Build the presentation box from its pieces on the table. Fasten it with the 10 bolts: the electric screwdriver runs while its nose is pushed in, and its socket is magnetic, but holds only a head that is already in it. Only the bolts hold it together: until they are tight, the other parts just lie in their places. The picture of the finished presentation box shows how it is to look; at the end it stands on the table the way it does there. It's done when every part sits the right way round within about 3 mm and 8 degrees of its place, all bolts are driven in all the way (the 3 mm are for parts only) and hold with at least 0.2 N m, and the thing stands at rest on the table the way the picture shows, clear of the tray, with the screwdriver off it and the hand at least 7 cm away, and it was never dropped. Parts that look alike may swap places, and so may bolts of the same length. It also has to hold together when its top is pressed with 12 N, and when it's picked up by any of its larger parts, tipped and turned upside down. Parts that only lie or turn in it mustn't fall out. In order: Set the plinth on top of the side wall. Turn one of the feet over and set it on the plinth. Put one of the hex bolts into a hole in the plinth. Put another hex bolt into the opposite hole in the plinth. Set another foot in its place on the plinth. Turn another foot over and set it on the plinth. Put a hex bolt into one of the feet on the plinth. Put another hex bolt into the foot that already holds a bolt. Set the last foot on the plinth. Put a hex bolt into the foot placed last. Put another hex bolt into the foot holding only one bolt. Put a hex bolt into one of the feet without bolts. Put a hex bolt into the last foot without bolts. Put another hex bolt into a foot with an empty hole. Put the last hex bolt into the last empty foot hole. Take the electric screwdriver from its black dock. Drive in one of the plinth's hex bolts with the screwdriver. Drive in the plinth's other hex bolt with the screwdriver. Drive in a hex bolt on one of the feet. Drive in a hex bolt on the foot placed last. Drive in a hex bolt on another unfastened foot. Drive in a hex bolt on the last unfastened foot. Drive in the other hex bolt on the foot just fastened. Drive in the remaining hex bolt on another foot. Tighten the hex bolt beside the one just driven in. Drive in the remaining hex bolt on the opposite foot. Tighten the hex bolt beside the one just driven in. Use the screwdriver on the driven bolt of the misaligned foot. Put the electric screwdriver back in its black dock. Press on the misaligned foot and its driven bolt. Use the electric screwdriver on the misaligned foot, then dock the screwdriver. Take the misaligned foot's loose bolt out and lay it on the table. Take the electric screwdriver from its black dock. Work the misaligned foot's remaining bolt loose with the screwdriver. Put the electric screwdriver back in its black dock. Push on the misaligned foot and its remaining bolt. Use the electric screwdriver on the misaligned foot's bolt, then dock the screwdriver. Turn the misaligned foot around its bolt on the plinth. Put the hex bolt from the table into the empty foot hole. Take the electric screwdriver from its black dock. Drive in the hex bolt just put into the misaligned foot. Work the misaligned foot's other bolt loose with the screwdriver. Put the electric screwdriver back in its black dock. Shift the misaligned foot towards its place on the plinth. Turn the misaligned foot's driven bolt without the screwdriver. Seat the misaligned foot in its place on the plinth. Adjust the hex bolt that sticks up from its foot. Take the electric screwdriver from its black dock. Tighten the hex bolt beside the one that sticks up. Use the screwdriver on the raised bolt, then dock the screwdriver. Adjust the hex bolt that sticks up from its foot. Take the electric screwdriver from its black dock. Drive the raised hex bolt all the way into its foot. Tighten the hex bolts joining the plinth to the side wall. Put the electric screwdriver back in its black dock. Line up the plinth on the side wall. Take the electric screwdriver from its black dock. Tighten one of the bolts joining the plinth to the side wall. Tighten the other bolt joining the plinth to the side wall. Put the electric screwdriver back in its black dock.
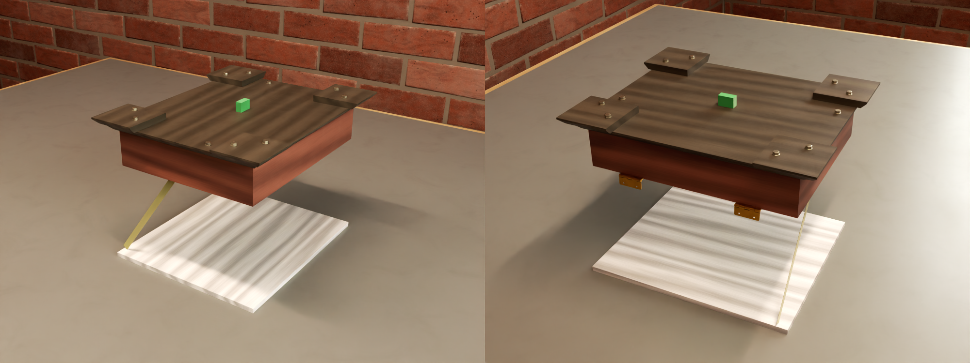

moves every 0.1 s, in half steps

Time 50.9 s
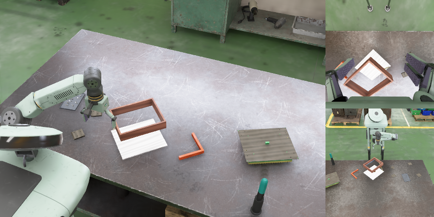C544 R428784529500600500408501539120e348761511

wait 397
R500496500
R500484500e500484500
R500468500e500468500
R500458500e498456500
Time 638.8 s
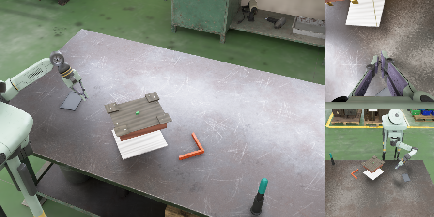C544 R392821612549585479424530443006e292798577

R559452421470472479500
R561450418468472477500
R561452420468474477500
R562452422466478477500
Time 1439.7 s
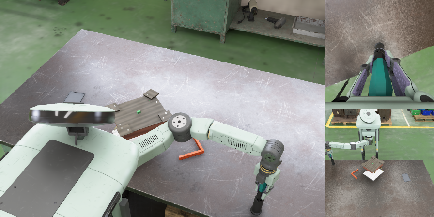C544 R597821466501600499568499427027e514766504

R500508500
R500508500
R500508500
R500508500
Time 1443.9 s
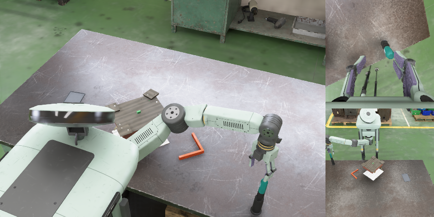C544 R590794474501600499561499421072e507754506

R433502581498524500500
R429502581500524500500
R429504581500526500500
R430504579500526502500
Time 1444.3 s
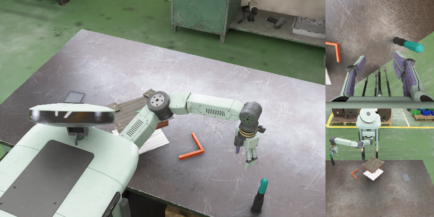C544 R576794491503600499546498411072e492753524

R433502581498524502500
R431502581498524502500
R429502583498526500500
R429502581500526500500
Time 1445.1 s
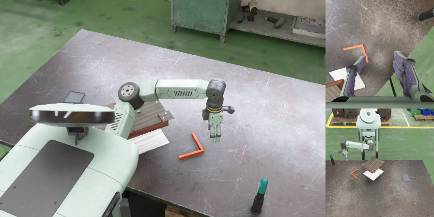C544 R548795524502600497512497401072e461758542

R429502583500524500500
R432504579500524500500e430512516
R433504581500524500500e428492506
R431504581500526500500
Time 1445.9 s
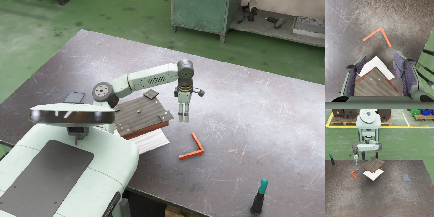C544 R519797558503600496477496403072e432761547

R430502579500526500500
R430504579502524500500
R430502579502524500500e460492489
R429502581500524500500e463484488
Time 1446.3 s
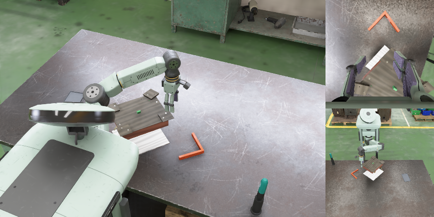C544 R505797574503600495460497409072e423762546

R429502581500524498500
R432504579500526498500
R432506579502526500500
R436504576502524500500
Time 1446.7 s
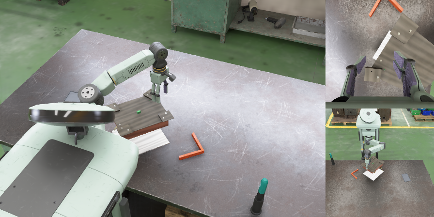C544 R491798591503600494444497417072e418763545

R439506569502520500500
R449508557502516500500
R464508541502512500500
R483506521
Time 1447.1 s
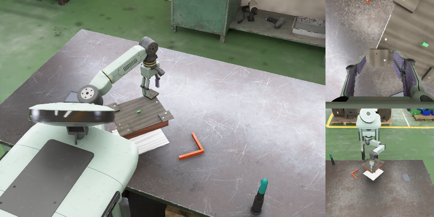C544 R481799603503600494435498424072e417764545

R493504509500504500500
hold
hold
R500500500
hold
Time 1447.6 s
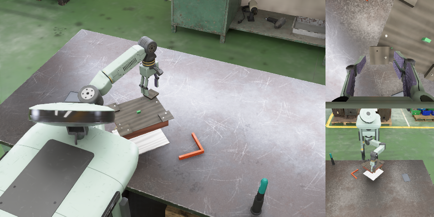C544 R479800604503600494433498426072e417765546

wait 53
R500502500
R500504500
R500508500502500500500
R500512500
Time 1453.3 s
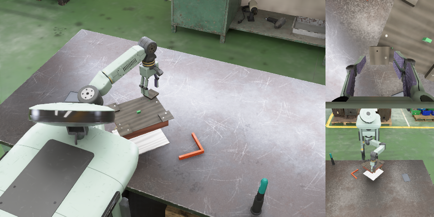C544 R479801604503600495433498426072e417765546

R500518500502498498500
R500520500502498498500
R498518500
R500514500
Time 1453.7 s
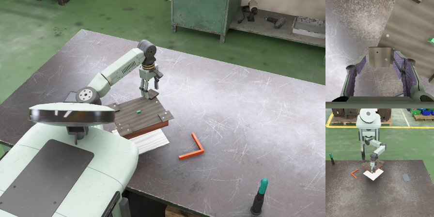C544 R479804604504600496434500425072e415767546

R500512500
R500508500
hold
R500502500
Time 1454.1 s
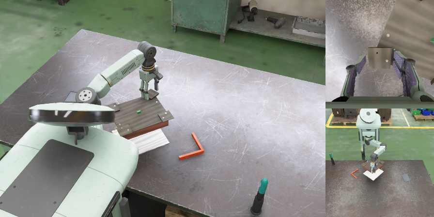C544 R479806604504600496434500425072e414768546

R500502500500500500473
hold
hold
hold
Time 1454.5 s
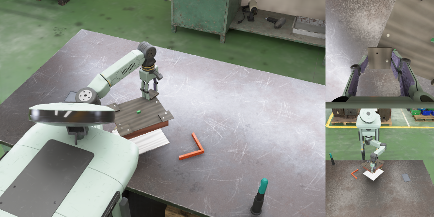C544 R479806605504600496434500425059e414768546

hold
hold
hold
hold
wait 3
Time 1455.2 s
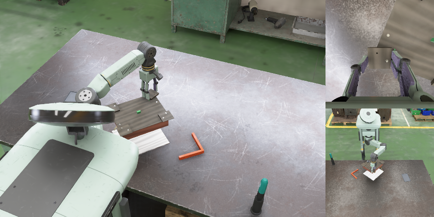C544 R479806604504600496434500425058e414768546

hold
hold
hold
hold
hold
R500502500
hold
R500506500
hold
R500508500
R500510500
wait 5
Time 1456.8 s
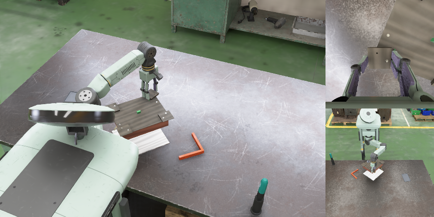C544 R479806604504600496434500425058e414768546

R500510500500498500500
R500510500500494500500
R500512500500492500500
R500512500500490500500
R500512500500488500500
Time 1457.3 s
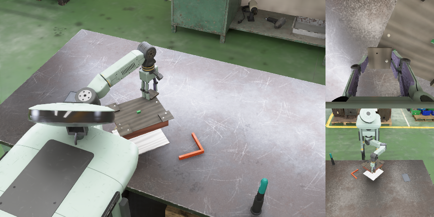C544 R479806604505600497436500423058e414768546

R498512502498486500500
hold
hold
R500510500500494500500
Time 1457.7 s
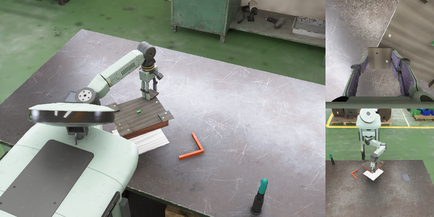C544 R479806605505600496439500421058e414768546

hold
hold
hold
hold
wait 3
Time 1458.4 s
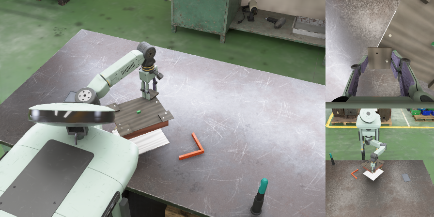C544 R479806605505600496440500420058e414768546

hold
hold
hold
hold
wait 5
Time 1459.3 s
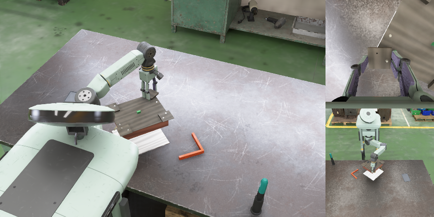C544 R479806605505600496440500420058e414768546

hold
hold
hold
hold
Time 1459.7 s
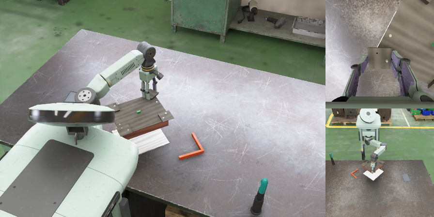C544 R479806605505600497441500420058e414768546

hold
hold
hold
hold
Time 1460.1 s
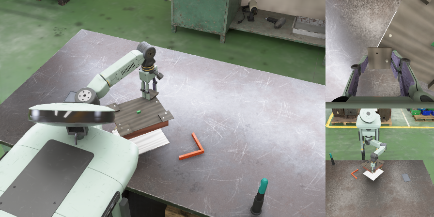C544 R479806605505600497441500420058e414768545

hold
hold
hold
hold
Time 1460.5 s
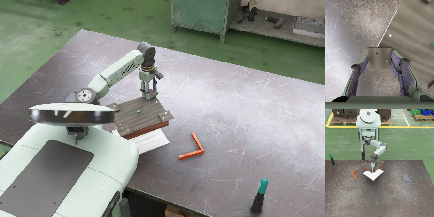C544 R479806605505600497441500419058e414768545

hold
hold
hold
hold
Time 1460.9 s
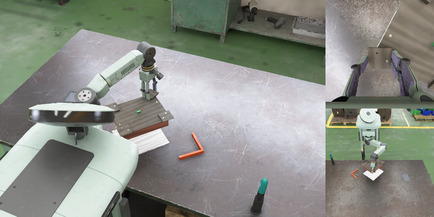C544 R479806605505600497441500419058e414768545

hold
hold
hold
hold
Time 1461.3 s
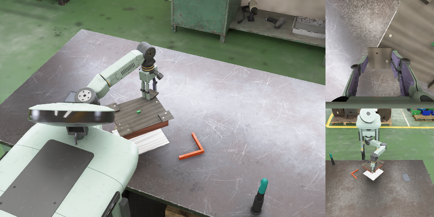C544 R479806605505600497441500420058e414768545

hold
hold
hold
hold
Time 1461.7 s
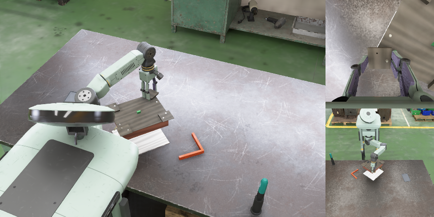C544 R479806605505600497441500420058e414768545

hold
hold
hold
hold
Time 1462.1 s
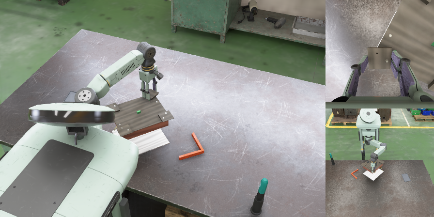C544 R479806605505600497441500420058e414768545

hold
hold
hold
hold
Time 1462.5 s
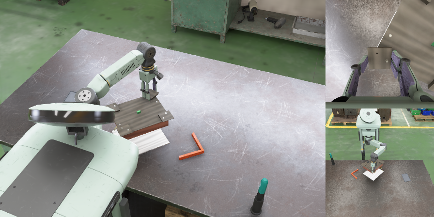C544 R479806605505600497441500420058e414768545

hold
hold
hold
hold
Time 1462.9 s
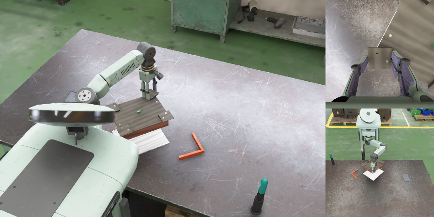C544 R479806605505600497441500420058e414768545

hold
hold
hold
hold
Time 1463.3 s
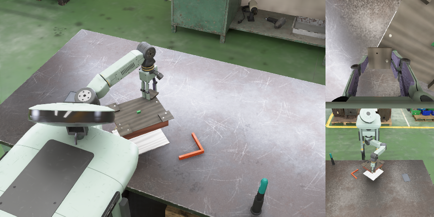C544 R479806605505600497441500420058e414768545

hold
R500510500500496500500
R500510500500490500500
R498510502500484500500
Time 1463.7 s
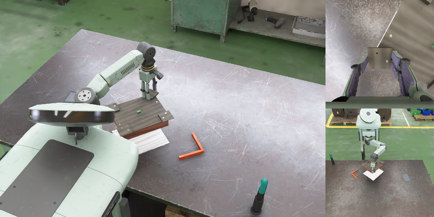C544 R479806605505600497443500418058e413768545

R498510502500482500500
R498510502500480500500
R498510502500480500500
R498510502500480500500
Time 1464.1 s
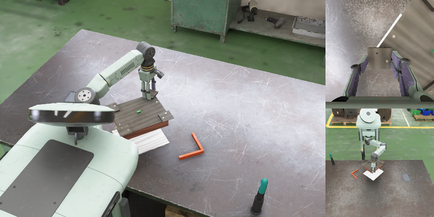C544 R478806605505600497454499411058e413768545

R498510500502480500500
R498510500502480500500
R498510500500482500500
R498510502500482500500
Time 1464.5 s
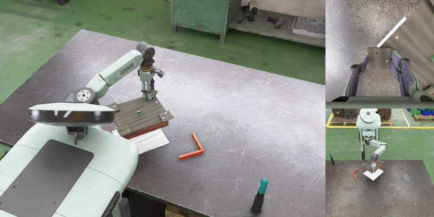C544 R478807605505600498464500407058e413767545

R498510500500480500500
R498510500500480500500
R498510500500480500500
R498510500502482500500
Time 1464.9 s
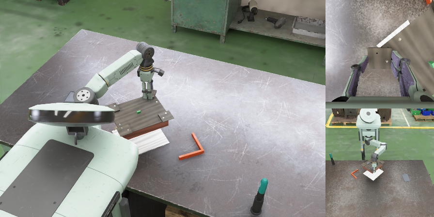C544 R477807606505600498479499402058e412767545

R498510500502482500500
R498510500500486500500
R498510500500492500500
hold
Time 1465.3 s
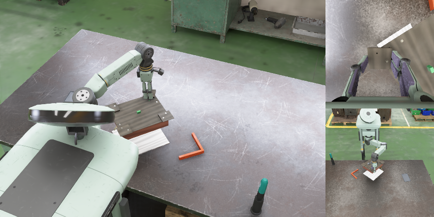C544 R477807606506600499488500401058e411767544

hold
hold
hold
R500510500500496500500
